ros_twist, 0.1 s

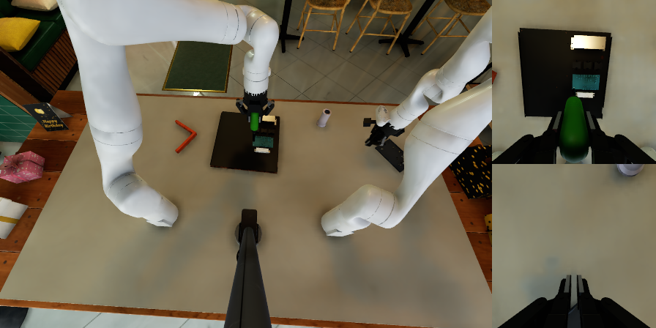R 412 -517 69, 1 10 -99, 98 -20 -1, 8. L 396 -3 218, 0 -2 -100, -2 -100 2, 31. Camera -97 3 805, 45 2 -89, 5 -100 0

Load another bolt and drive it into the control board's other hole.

right_twist: {linear: {x: 0.005, y: -0.226, z: -0.021}, angular: {x: -0.20, y: 0.08, z: 0.02}}
right_gripper: {position: 0.010}
left_twist: {linear: {x: 0.000, y: 0.001, z: 0.000}, angular: {x: 0.00, y: 0.00, z: 0.00}}
left_gripper: {position: 0.022}
